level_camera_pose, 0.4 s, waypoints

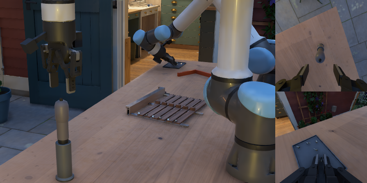R 205 486 2149, 69 58 43, 53 0 -85, 10. L -180 257 904, 0 100 0, -71 0 70, 63. Camera 513, 0 29 96, 100 -1 0
R551621787569558543553500415010 L455564476500600500429500570063

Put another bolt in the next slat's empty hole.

R551621787569558543553500415005
